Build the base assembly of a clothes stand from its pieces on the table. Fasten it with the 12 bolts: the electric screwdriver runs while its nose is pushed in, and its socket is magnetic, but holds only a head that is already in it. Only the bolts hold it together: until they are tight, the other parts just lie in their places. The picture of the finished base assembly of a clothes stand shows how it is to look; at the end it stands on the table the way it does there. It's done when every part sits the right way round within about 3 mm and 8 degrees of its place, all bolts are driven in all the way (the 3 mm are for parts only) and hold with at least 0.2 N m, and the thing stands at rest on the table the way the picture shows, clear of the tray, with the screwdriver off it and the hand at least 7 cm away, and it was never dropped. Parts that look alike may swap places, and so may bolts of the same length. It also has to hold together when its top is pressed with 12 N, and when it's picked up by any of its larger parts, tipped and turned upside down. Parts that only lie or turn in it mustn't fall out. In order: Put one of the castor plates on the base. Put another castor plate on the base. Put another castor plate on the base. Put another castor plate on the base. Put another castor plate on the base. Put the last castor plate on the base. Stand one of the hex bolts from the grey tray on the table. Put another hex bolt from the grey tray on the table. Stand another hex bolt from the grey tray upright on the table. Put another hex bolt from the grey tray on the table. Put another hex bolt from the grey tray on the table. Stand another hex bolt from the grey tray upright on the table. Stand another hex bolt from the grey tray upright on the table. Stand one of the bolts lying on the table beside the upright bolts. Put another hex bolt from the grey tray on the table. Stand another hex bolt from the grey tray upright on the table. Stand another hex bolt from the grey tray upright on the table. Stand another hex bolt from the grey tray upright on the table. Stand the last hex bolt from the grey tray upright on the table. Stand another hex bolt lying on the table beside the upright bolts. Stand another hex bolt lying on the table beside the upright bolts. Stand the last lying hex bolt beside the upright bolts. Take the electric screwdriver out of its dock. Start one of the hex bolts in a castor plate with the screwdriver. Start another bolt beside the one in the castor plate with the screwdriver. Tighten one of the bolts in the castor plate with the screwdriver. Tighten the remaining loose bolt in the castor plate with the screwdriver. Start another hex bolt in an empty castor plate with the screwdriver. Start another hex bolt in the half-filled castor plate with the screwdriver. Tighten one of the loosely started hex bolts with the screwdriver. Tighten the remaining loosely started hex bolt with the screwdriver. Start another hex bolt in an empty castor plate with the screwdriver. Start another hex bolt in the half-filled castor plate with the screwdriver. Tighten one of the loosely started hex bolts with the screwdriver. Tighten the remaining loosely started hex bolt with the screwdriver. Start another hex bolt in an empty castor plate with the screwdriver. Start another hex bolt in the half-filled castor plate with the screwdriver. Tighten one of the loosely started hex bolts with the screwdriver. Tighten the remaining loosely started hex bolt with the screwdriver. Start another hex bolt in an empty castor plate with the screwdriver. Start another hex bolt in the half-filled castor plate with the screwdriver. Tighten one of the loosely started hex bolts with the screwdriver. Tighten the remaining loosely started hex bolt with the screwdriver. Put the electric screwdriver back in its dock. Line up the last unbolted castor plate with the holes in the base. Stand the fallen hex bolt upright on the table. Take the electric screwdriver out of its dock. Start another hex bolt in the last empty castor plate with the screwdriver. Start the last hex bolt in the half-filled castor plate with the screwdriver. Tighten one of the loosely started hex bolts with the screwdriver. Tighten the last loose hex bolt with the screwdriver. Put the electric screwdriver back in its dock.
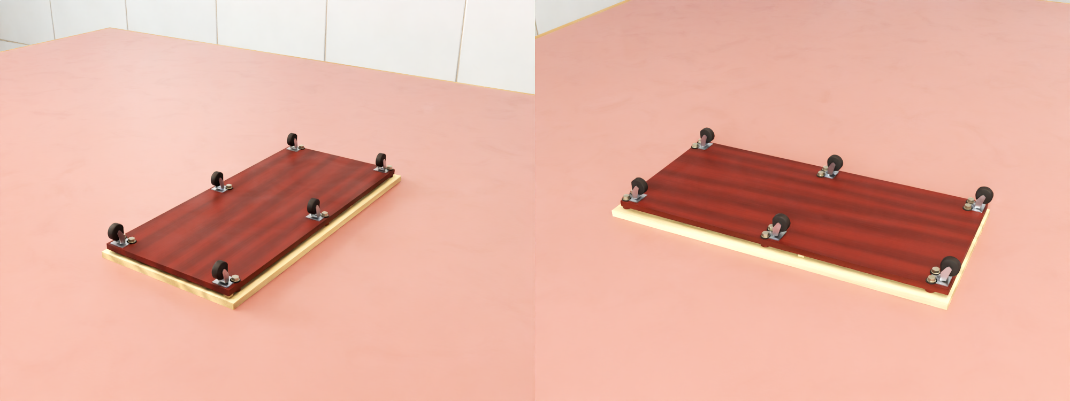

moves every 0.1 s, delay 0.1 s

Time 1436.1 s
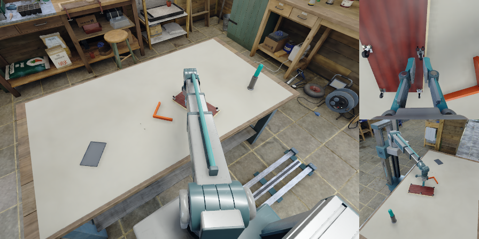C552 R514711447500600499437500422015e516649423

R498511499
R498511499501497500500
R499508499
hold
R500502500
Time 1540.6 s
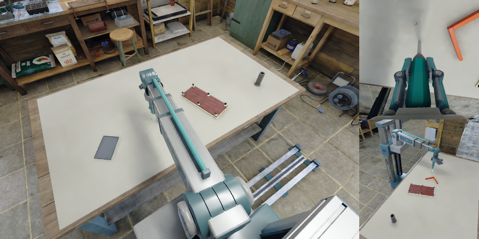C552 R466692417505600494568501574028e473634397

hold
hold
hold
hold
hold
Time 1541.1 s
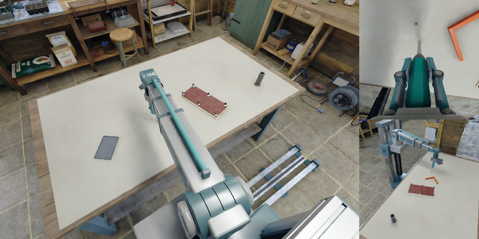C552 R466693417505600494568501574028e473634397

R500502500
R500500500
hold
R500500500
hold
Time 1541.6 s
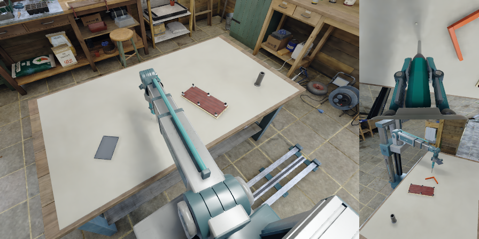C552 R466692417505600494568501574028e473634397

hold
hold
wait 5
R500502500500494500500
R500502500500487500500
R500502500500480500500
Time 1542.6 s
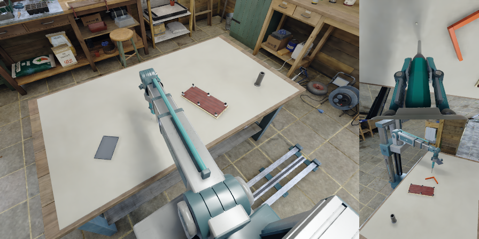C552 R466692417505600494566501575028e473634397

R500502500500477500500
R500502500500475500500
R500501500500474500500
R500500500500474500500
R500501500500477500500
